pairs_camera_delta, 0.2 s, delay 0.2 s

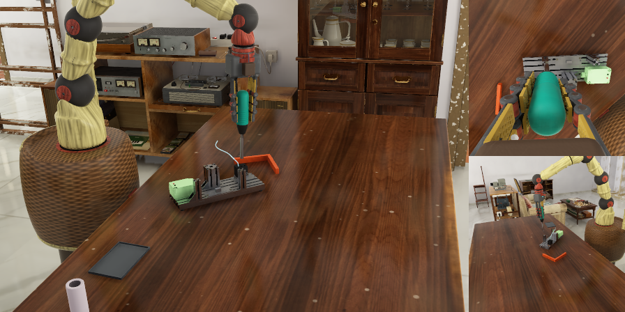R 23 -124 1661, -1 92 40, -91 16 -38, 36. Base. Camera 809, -4 -92 -39

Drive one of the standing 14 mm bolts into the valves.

position x=+19 y=+33 z=+13 rotation rx=+0.8 ry=-2.6 rz=+6.2 grip=-10 | base forward=+0 left=+0 turn_left=+0.0
